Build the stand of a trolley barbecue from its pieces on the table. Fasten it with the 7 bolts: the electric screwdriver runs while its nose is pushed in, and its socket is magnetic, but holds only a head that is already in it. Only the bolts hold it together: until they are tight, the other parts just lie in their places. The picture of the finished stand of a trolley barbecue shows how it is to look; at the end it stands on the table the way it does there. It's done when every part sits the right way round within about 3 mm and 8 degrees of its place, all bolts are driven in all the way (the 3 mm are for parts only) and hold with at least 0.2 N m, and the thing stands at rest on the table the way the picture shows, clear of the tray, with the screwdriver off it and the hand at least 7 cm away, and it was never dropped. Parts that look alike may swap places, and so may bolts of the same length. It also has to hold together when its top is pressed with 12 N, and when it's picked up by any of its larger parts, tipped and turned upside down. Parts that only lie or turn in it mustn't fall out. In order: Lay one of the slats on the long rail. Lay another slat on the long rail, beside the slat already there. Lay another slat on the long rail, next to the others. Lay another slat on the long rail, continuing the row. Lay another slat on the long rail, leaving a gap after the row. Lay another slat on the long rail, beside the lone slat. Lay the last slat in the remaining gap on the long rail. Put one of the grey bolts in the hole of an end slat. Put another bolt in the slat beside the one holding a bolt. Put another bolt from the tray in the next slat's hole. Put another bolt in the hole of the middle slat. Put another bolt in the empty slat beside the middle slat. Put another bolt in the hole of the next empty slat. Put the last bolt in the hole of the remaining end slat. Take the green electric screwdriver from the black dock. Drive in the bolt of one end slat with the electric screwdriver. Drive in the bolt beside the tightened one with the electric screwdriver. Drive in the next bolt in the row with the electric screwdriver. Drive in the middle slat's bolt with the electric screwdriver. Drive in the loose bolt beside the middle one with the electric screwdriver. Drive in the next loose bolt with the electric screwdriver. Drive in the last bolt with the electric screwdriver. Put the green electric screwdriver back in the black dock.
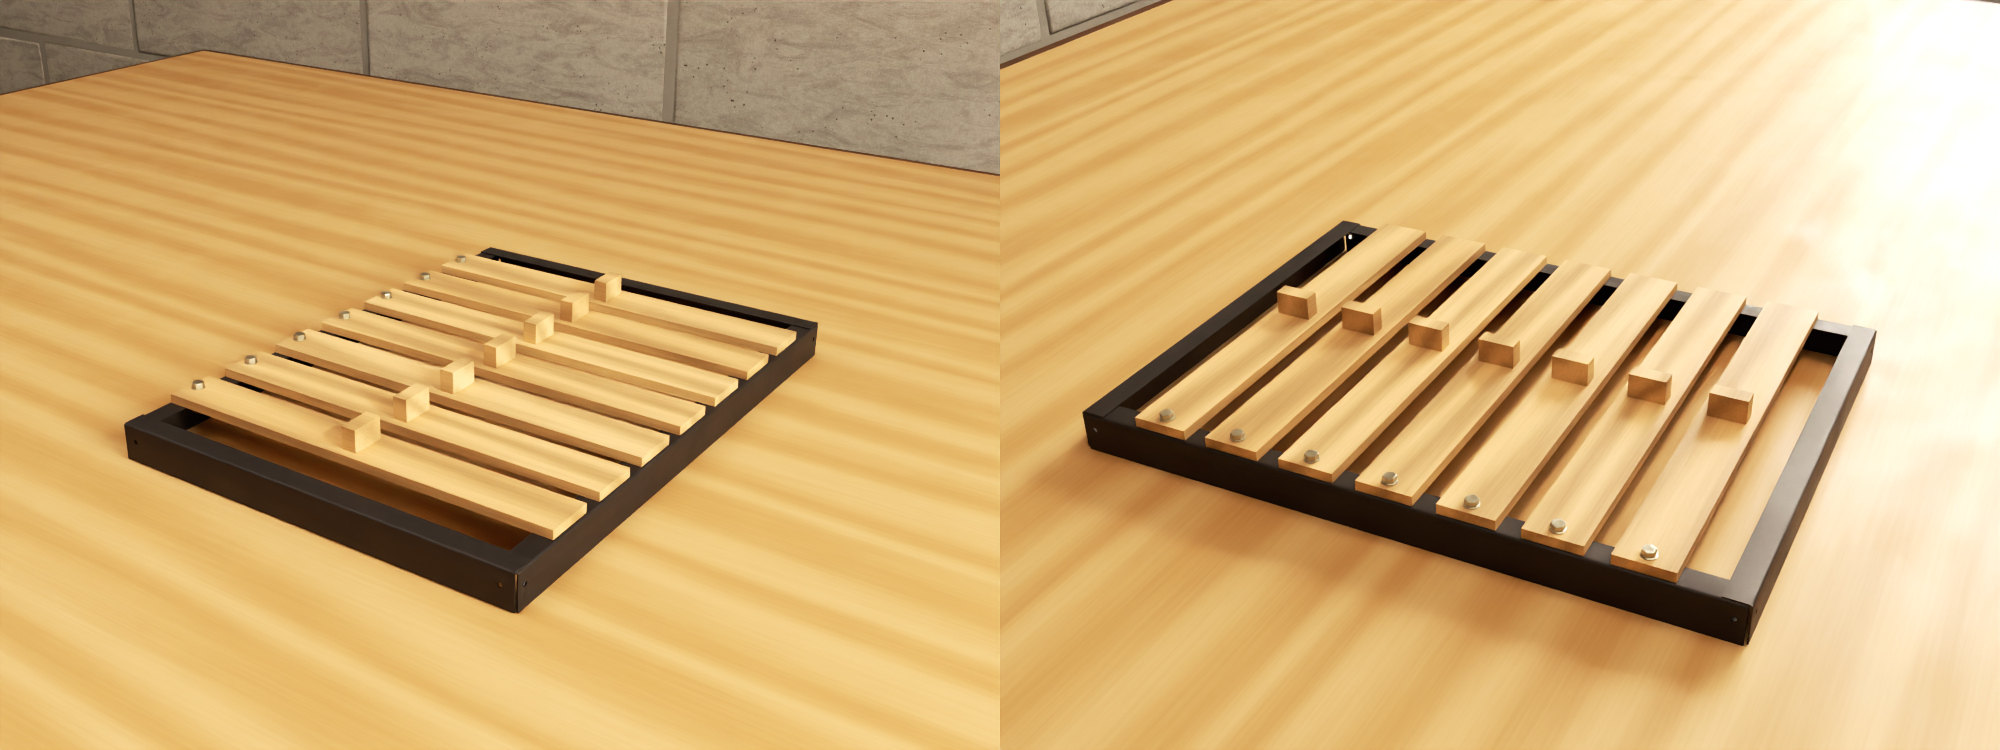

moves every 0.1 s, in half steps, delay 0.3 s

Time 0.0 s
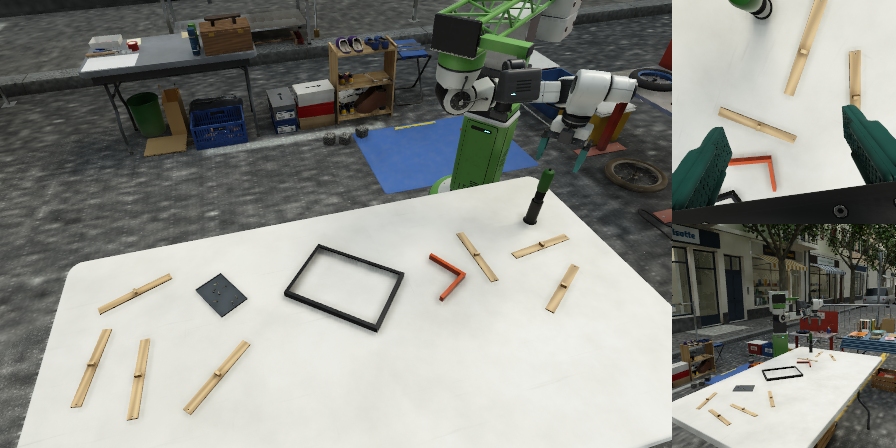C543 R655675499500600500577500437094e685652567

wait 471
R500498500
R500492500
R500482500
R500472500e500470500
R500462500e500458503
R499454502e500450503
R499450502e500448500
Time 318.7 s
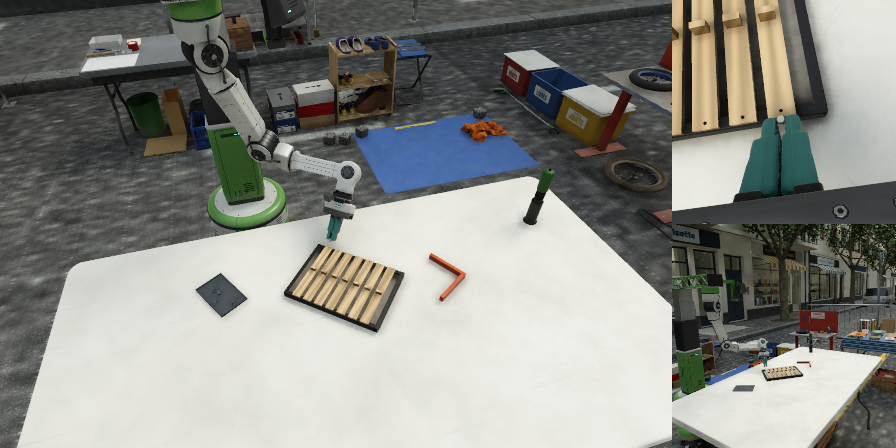C543 R487748497472577442410500544006e428696565

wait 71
R498500499
R498502493
R498502490
R496502489
R496502492
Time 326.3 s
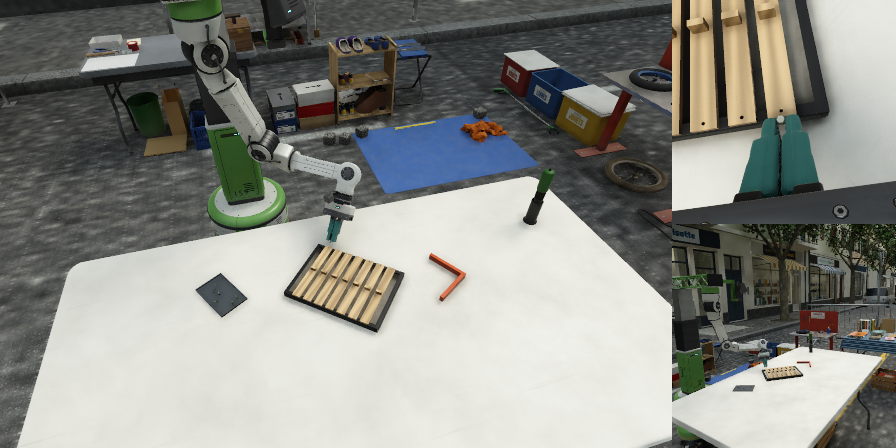C543 R487748497472577442410500543006e428696565

R495504493
R497504495
R498502496
R500502497
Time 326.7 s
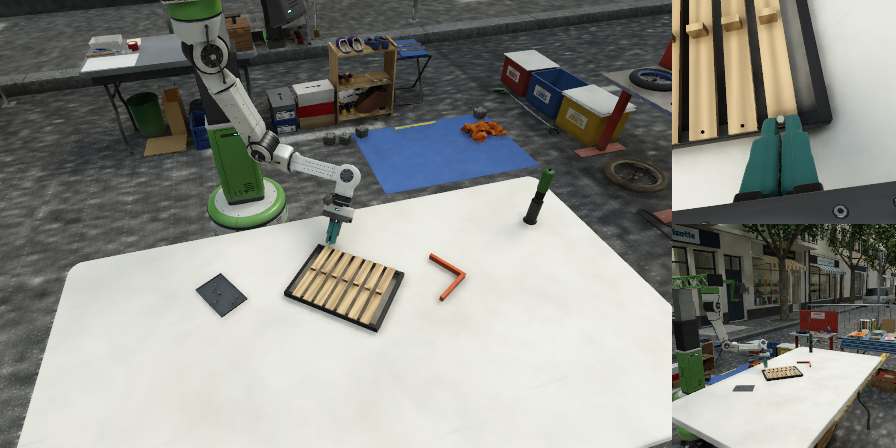C543 R486749494472577442410500544006e428696564

R500502497
hold
hold
R500502500
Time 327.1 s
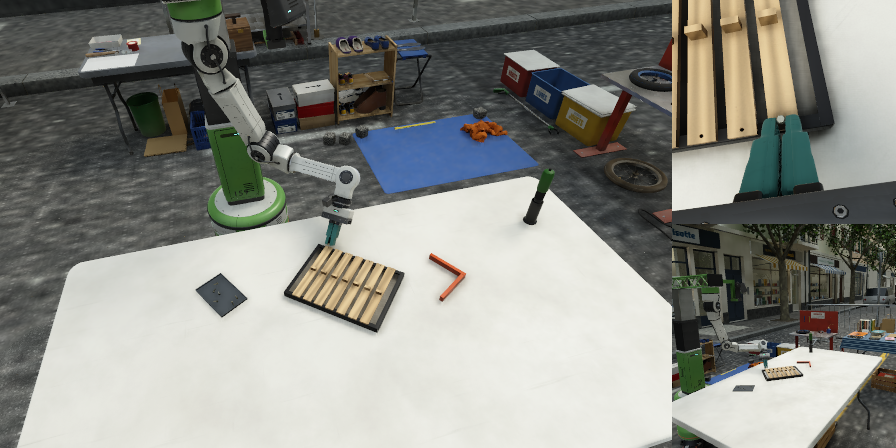C543 R486750494472577442410500543006e428696564

hold
R500502500
R500502500
hold
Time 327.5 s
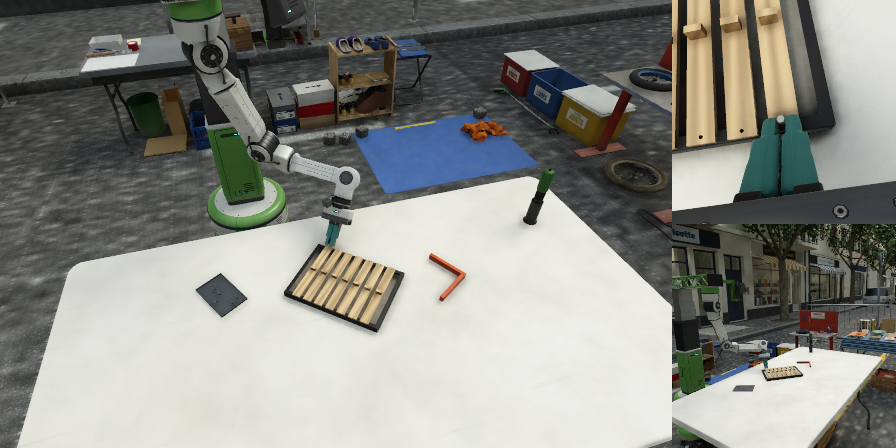C543 R486750493472577442410500544006e429696563

R500502500
hold
R499502502
hold
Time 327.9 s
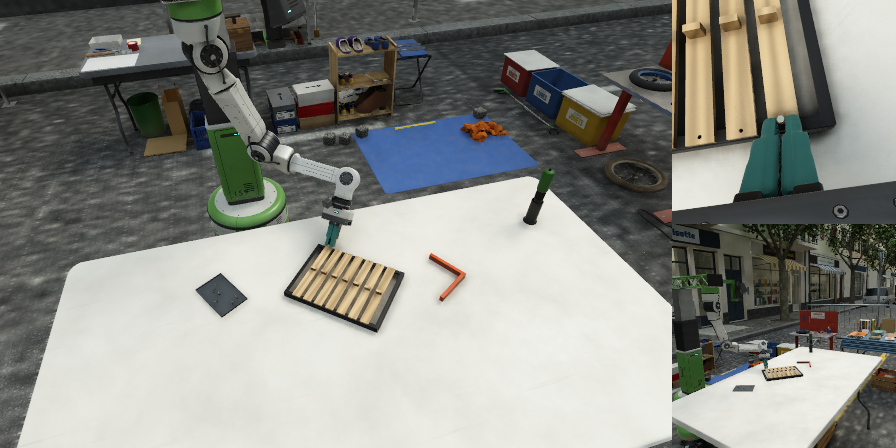C543 R486751493472577442410500544006e429696563

R498502499
R500504500
R500504500
R500502500
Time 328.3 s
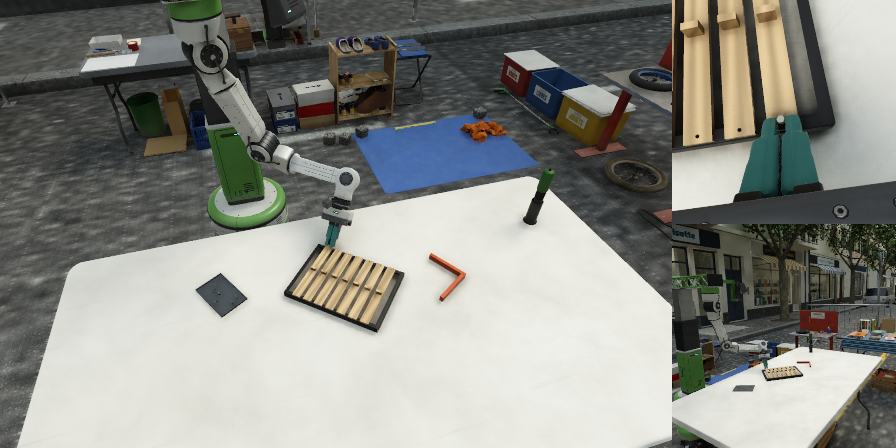C543 R486751493472577442410500543006e428696563

hold
R500502500
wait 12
R500500500500500500515
R500500500500500500504
hold
hold
hold
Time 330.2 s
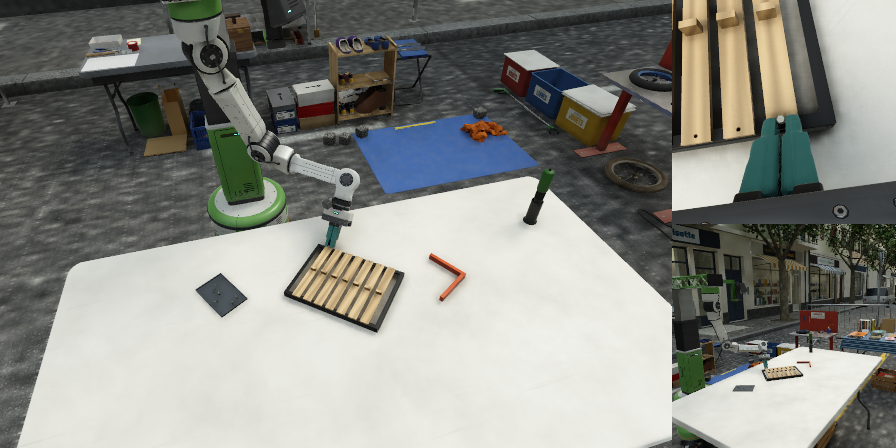C543 R486752493472576442410500544006e429696563

hold
hold
hold
hold
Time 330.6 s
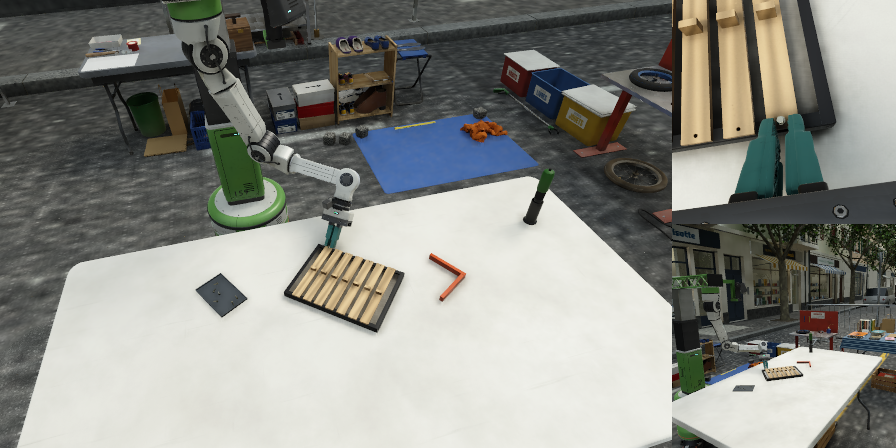C543 R486752493472576442410500544010e429696563

hold
hold
hold
hold
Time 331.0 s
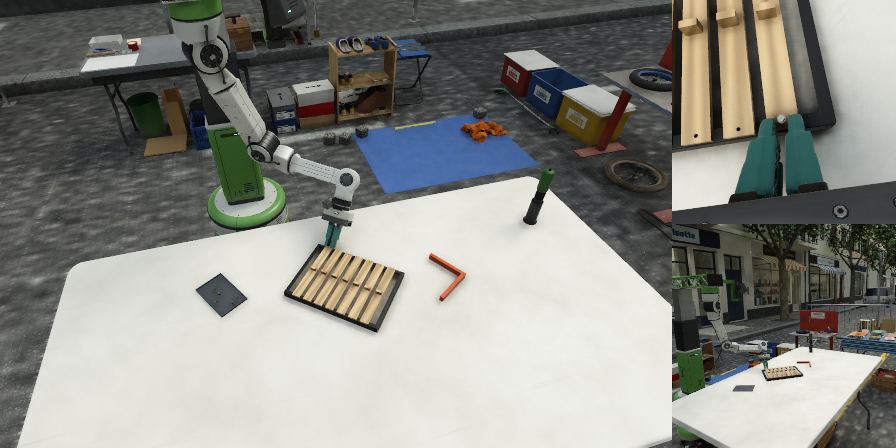C543 R486752493472576442410500544010e429696563

hold
hold
hold
hold
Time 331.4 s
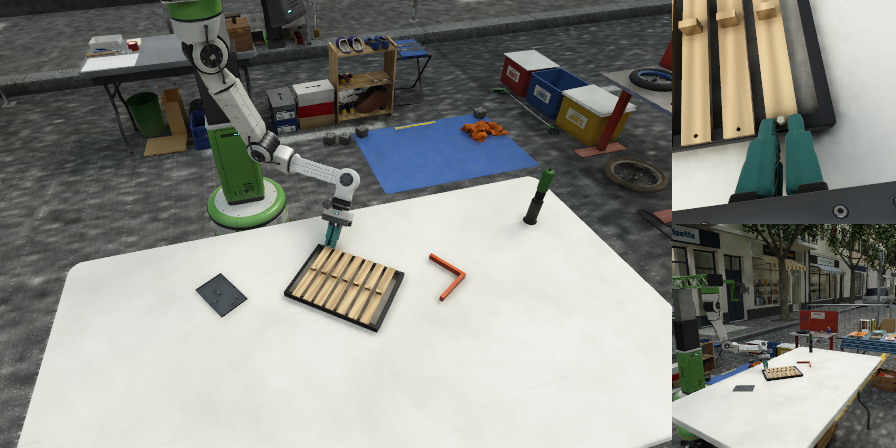C543 R486752493472576442410500544010e429696563

hold
hold
hold
hold
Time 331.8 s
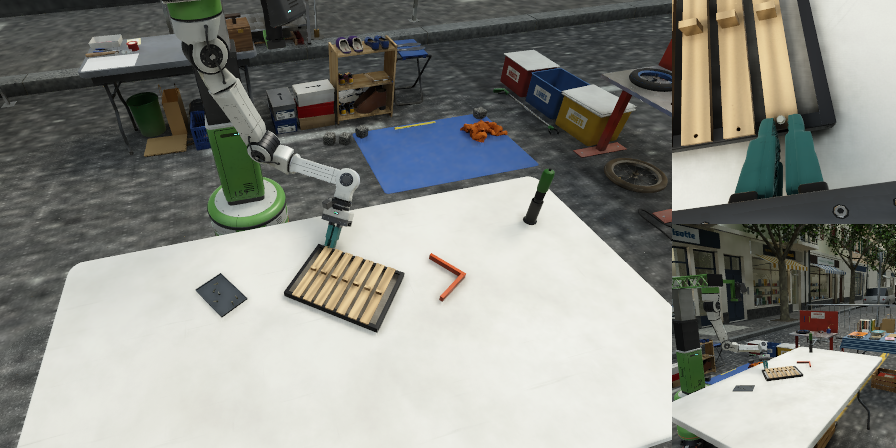C543 R486752493472576442410500544010e429696563

hold
hold
hold
hold
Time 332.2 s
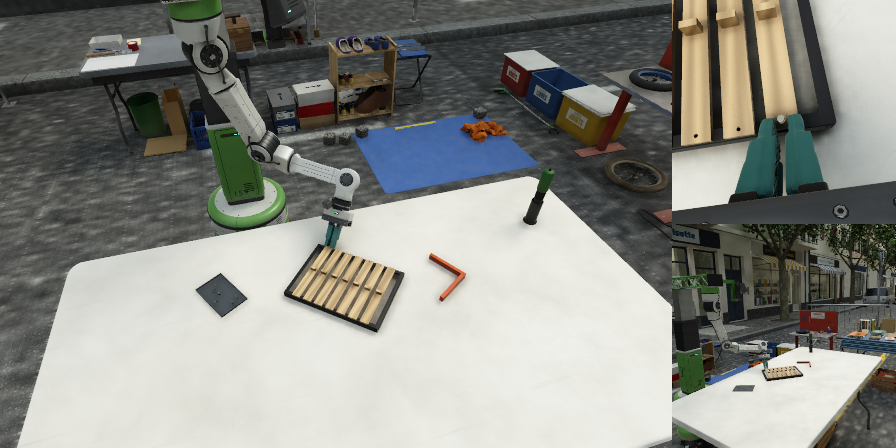C543 R486752493472576442410500544010e429696563

hold
hold
hold
hold
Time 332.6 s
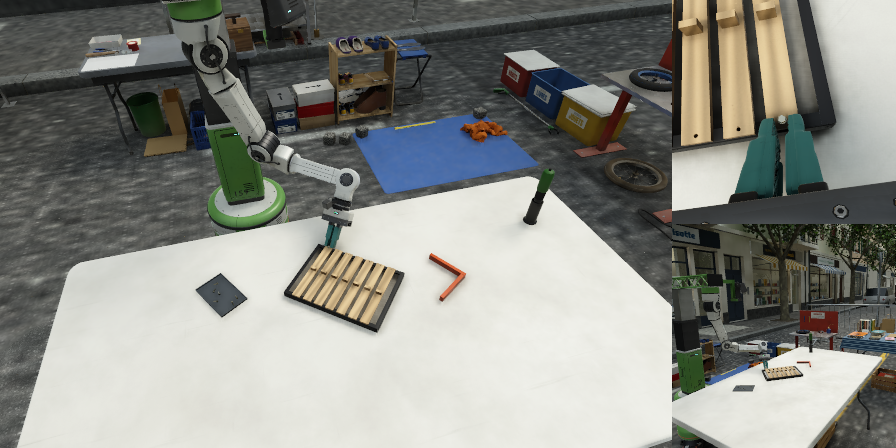C543 R486752493472576442410500544010e429696563

hold
hold
hold
hold
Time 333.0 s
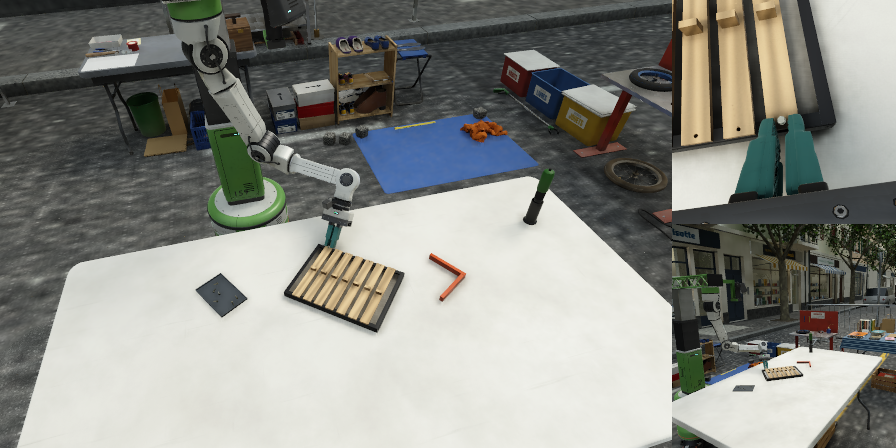C543 R486752493472576442410500544010e429696563

hold
hold
hold
hold
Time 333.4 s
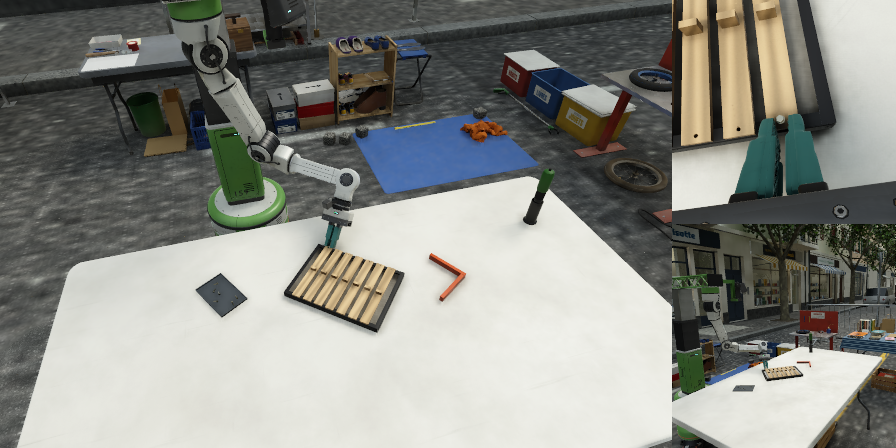C543 R486752493472576442410500544010e429696563

hold
hold
hold
hold
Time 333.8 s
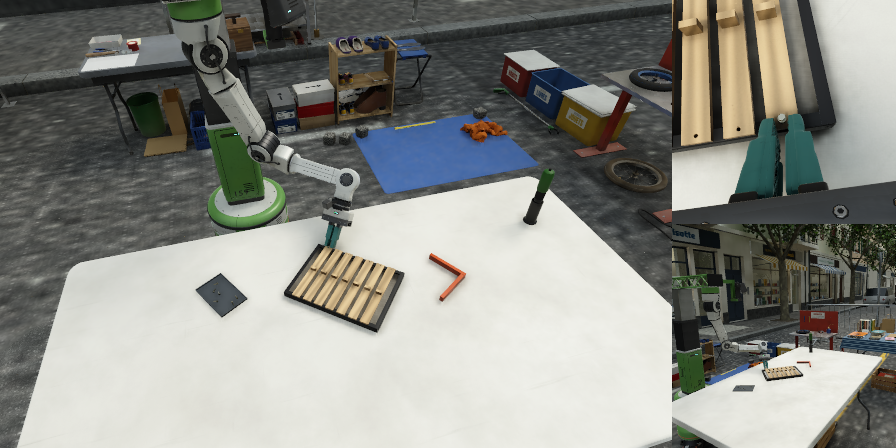C543 R486752493472576442410500544010e429696563

hold
hold
hold
hold
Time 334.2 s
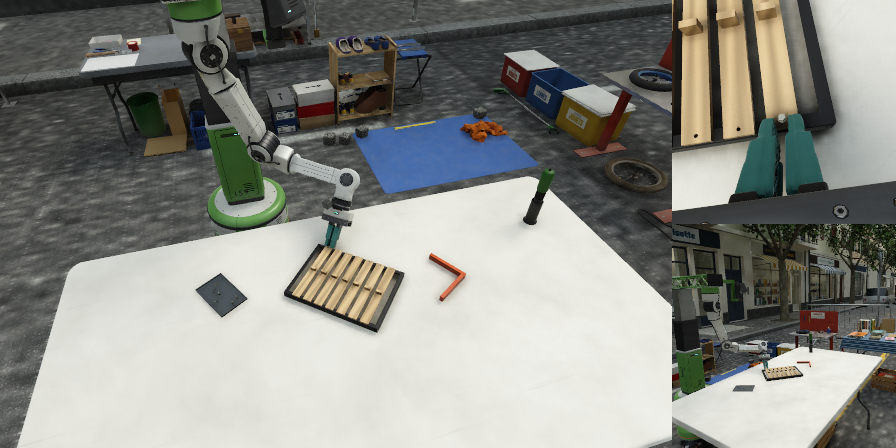C543 R486752493472576442410500544010e429696563

hold
hold
hold
hold
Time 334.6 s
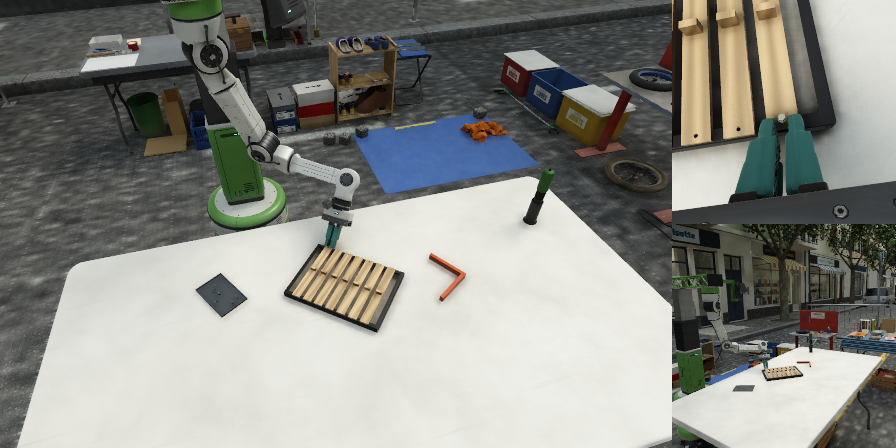C543 R486752493472576442410500544010e429696563

hold
hold
hold
hold
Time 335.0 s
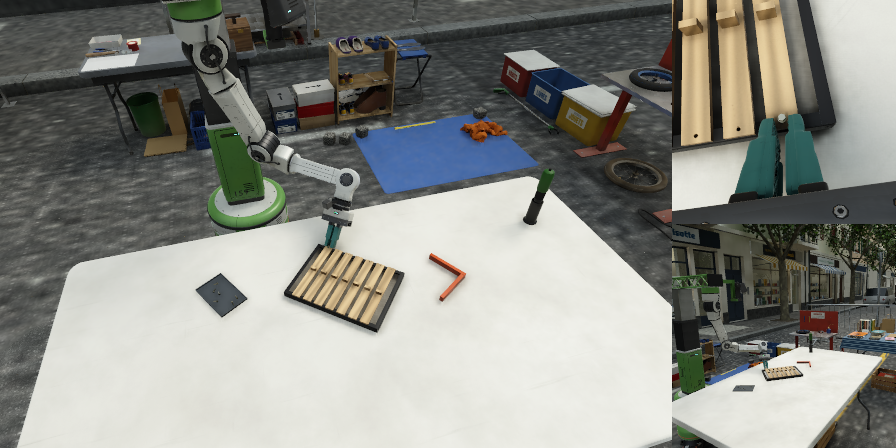C543 R486752493472576442410500544010e429696563

hold
hold
hold
hold
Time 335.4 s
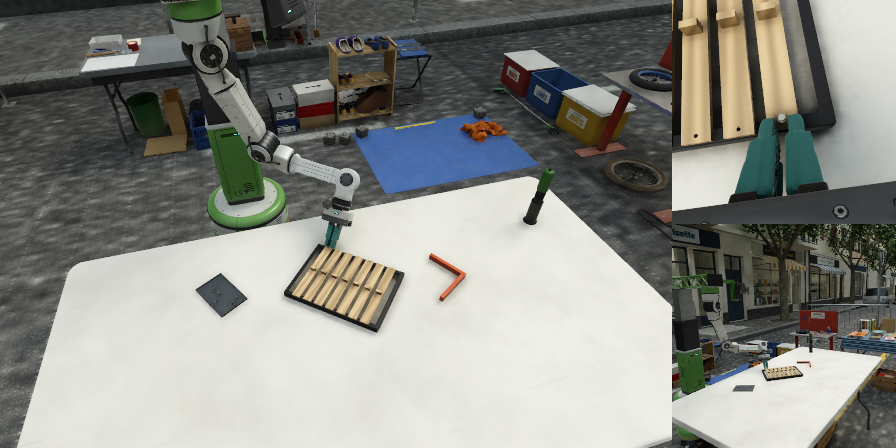C543 R486752493472576442410500544010e429696563

hold
hold
hold
hold
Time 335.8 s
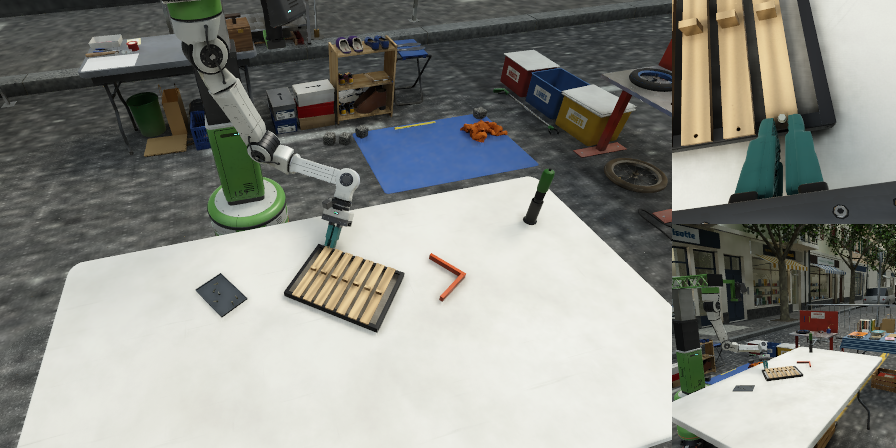C543 R486752493472576442410500544010e429696563

hold
hold
hold
hold
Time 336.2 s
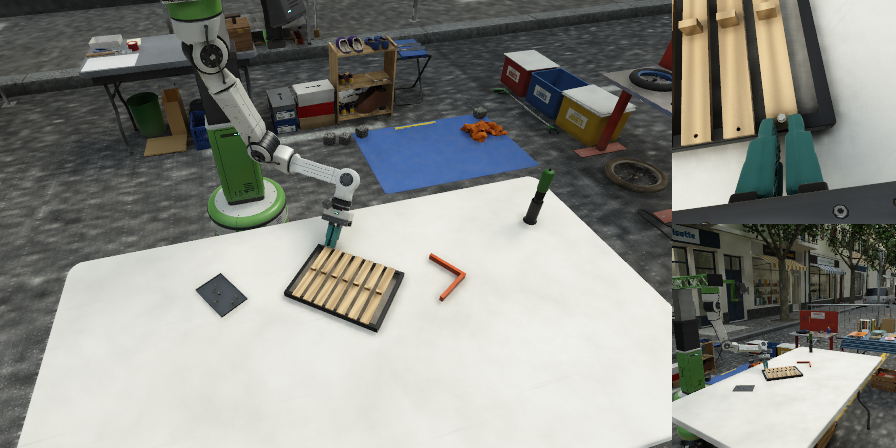C543 R486752493472576442410500544010e429696563

hold
hold
hold
hold
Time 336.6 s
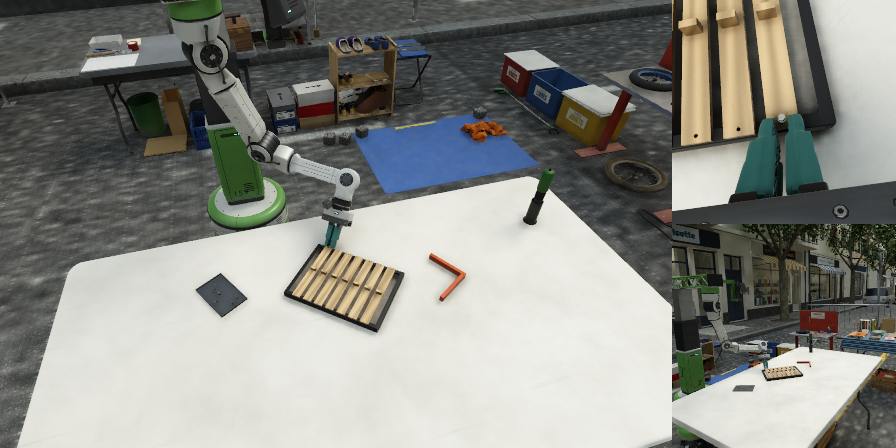C543 R486752493472576442410500544010e429696563

hold
hold
hold
hold
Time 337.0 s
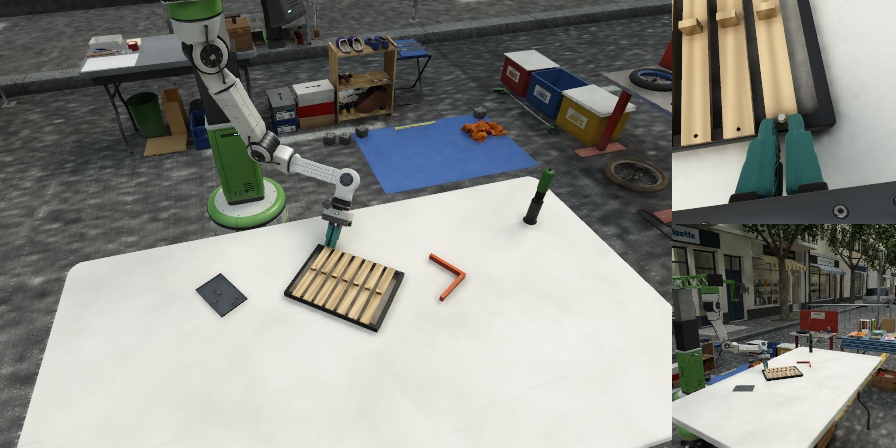C543 R486752493472576442410500544010e429696563

hold
hold
hold
hold
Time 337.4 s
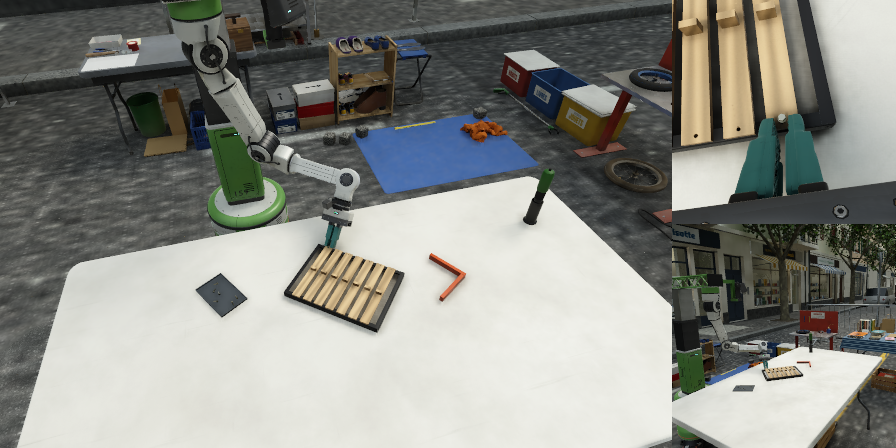C543 R486752493472576442410500544010e429696563

hold
hold
hold
hold
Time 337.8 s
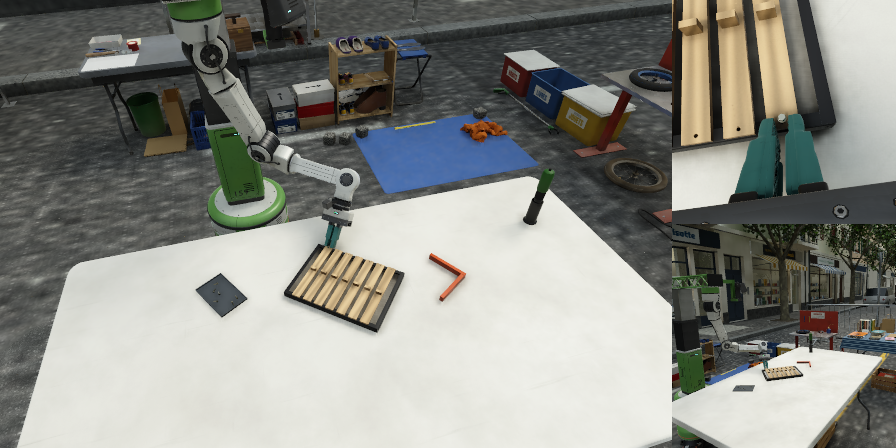C543 R486752493472576442410500544010e429696563

hold
hold
hold
hold
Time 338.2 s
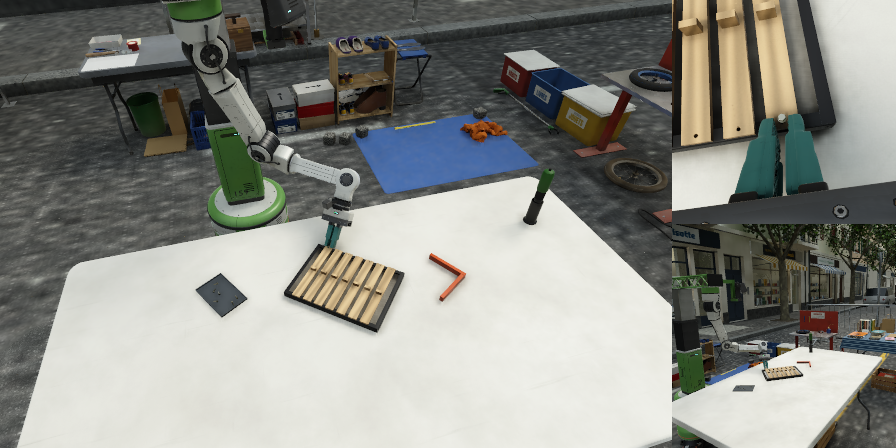C543 R486752493472576442410500544010e429696563

hold
hold
hold
hold
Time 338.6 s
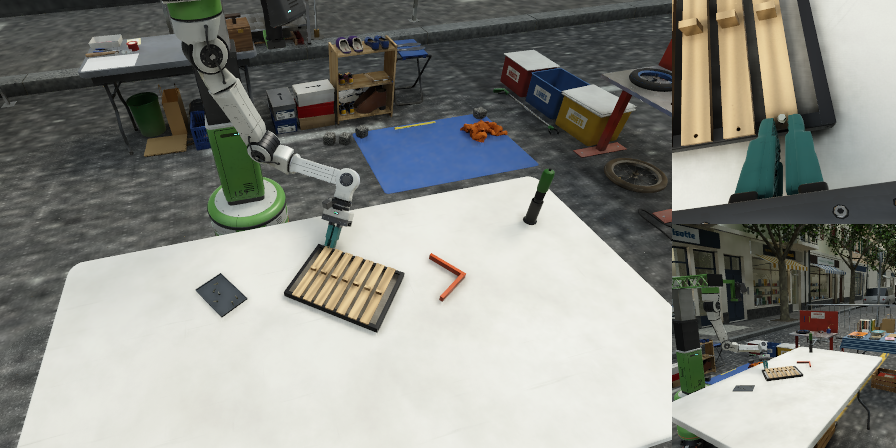C543 R486752493472576442410500544010e429696563

hold
R500498500
R498488499
R493474496504506498500
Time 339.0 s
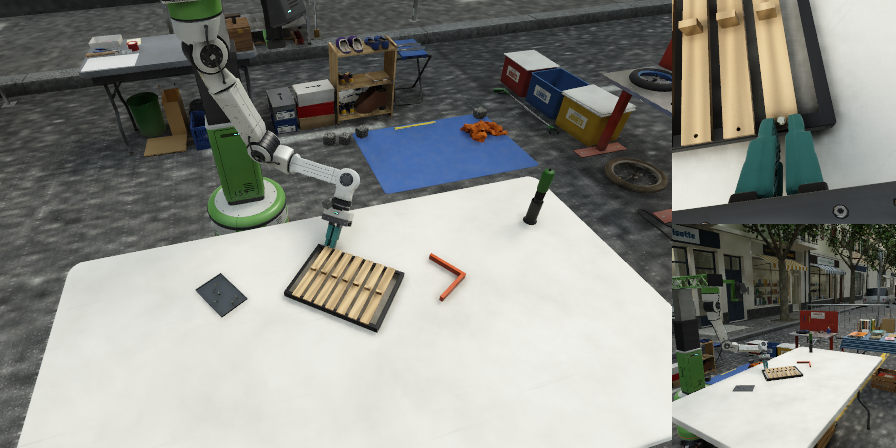C543 R486752493472576442410500544010e429696563

R479464488509516495500
R461462478516530490500
R442472470524546484500e517494496
R431484464528556476500
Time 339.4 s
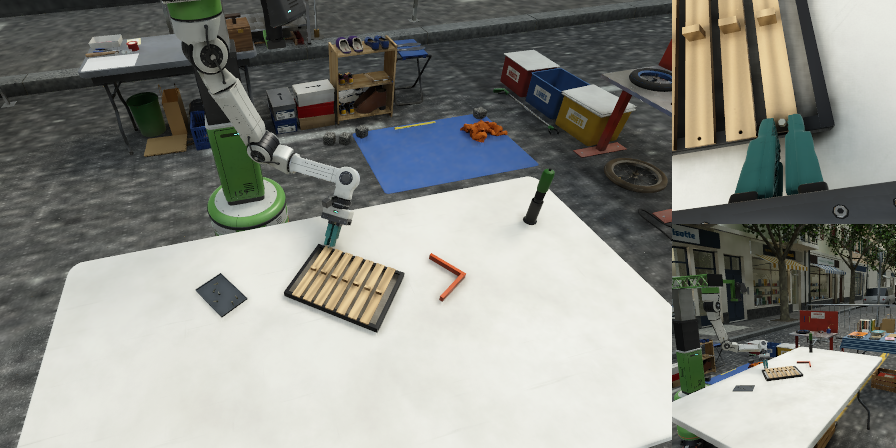C543 R485749493471577443411500545010e428696563

R428492458527560473500
R428498456524560471500e528492482
R432500454521560468500
R432500454517562464500
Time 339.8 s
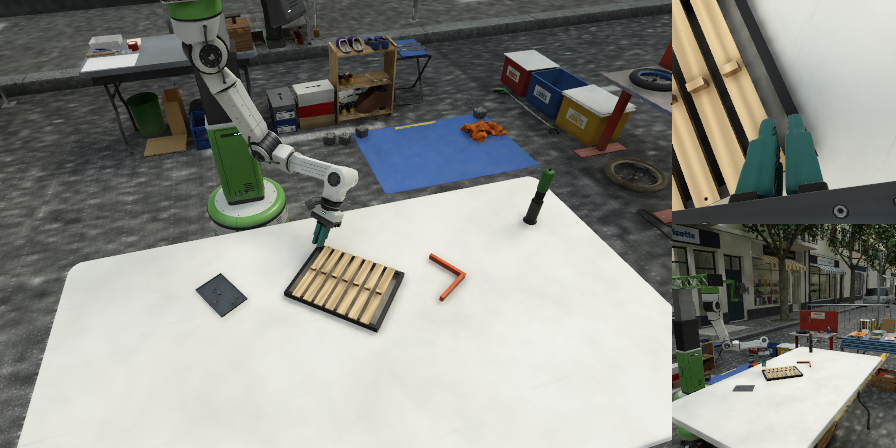C543 R474744487468588466428501570010e431695562

R433502449512562463500
R433502447508560462500e526488469
R434502445504560461500
R432500444499560460500
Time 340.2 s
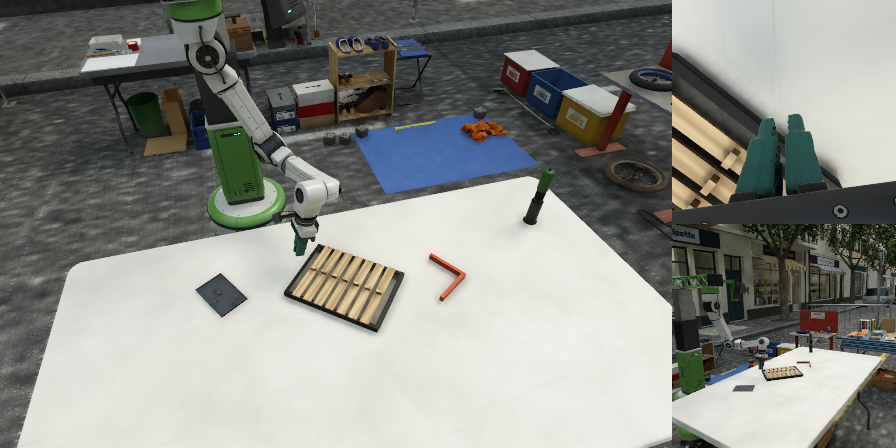C543 R459743478481598493466500594010e436693557

R432498441494562461500
R432496441489562463500
R429496438487560463500e517488464
R427498437483560465500
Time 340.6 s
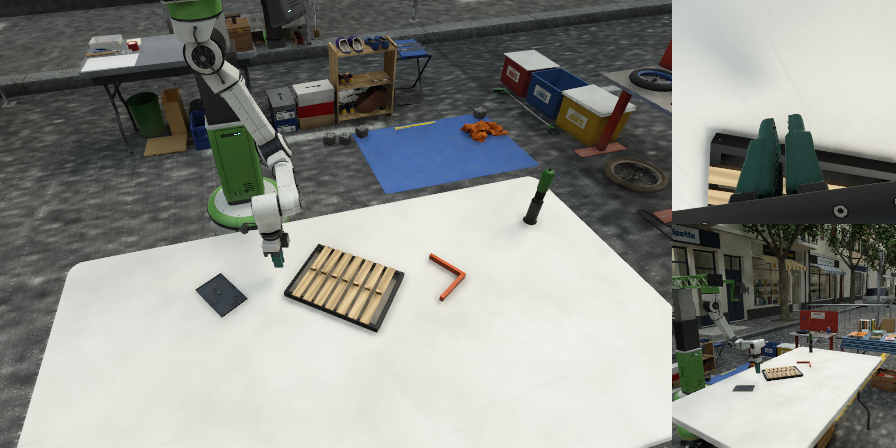C543 R445744466509600499511500599010e441691550

R427496434477560468500
R427498437475560471500
R432504441474556475500
R440514447476548482500
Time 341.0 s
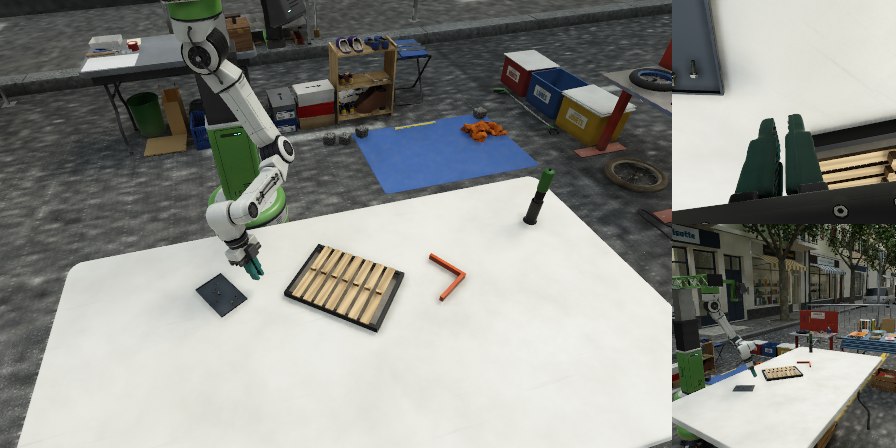C543 R430744453532593480554500584010e444689542

R460528464482534487500
R477534481489518494500
R491528492496508499500
R497518497e501500496
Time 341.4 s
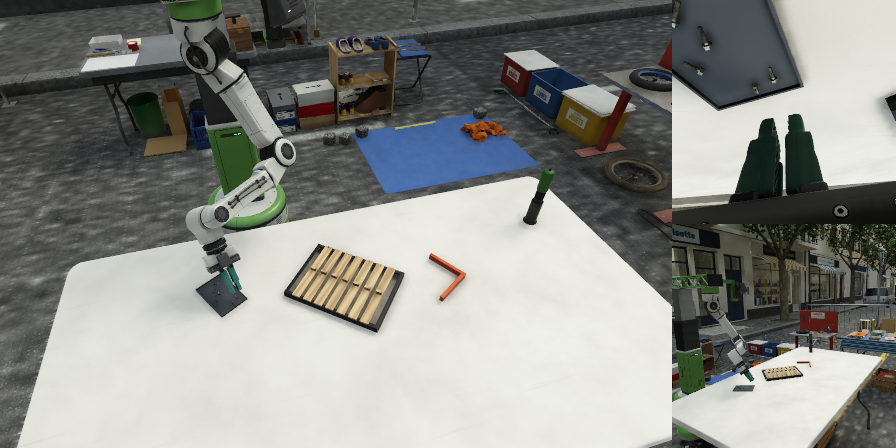C543 R416745440534580451583500556010e445687537

R500508500
hold
hold
hold
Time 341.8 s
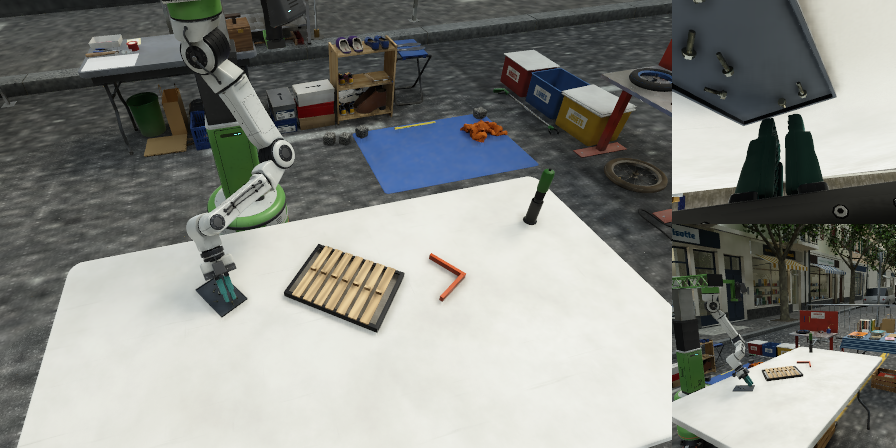C543 R412751438531577444587500549010e444687536

R500500500
hold
hold
hold
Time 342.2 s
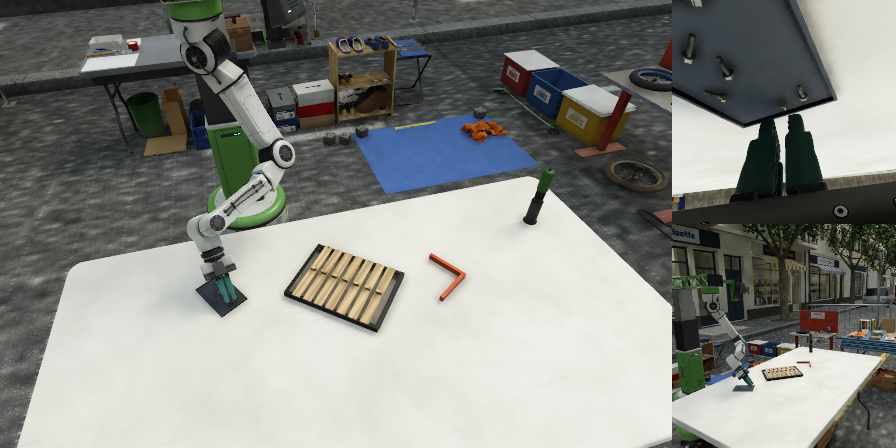C543 R412751438531577444587500549010e444687536

hold
hold
hold
hold
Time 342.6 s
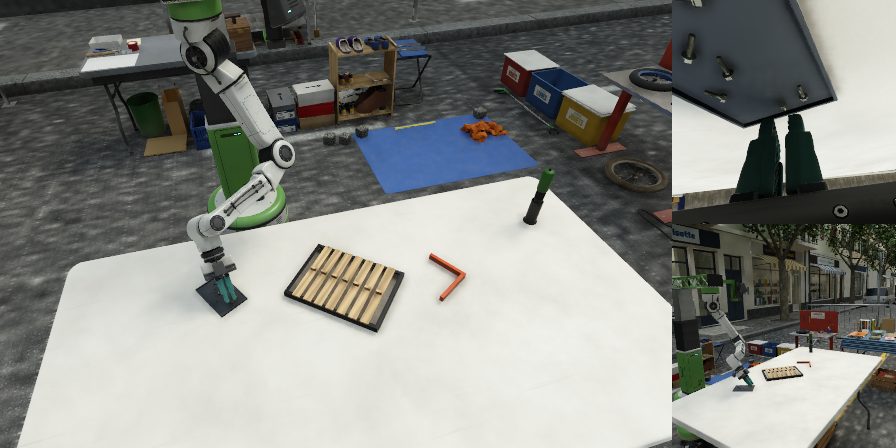C543 R412751438531577444587500549010e444687536

hold
hold
hold
hold
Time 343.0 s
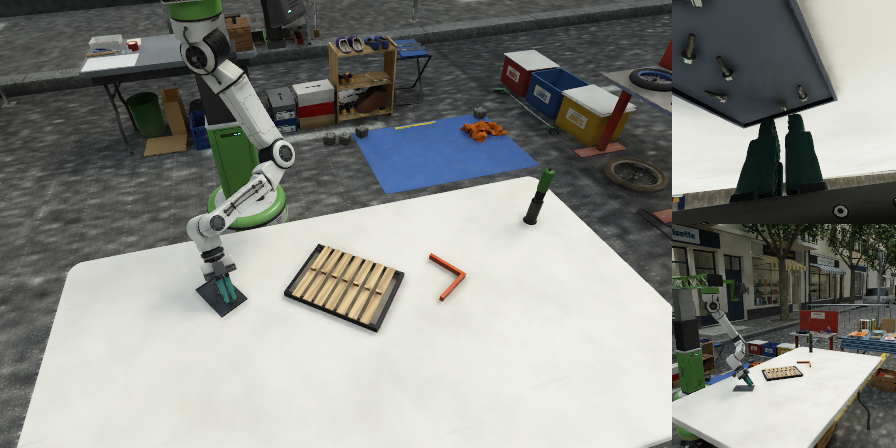C543 R412751438531577444587500549010e444687536

hold
hold
hold
hold
